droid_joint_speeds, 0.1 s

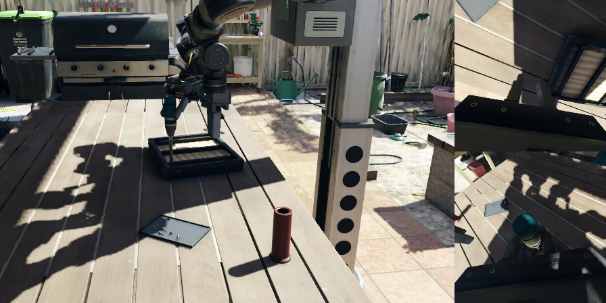R joints 64 7 -99 98 -20 -42 -94, 491 154 199, 43 65 -63, 84 -55 1, 36. L joints 85 44 -113 129 -71 -19 7, 369 281 180, -1 0 -100, 25 -97 0, 28. Torso joints 858. Base. Camera 453 1439 543, -10 -93 -34, -99 10 2

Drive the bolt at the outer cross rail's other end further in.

[0.01, -0.01, 0.02, -0.02, -0.03, 0.02, 0.02, 1.00, -0.01, 0.01, 0.00, -0.04, 0.01, 0.02, -0.05, 0.74, 0.000, 0.000, 0.000, 0.00]
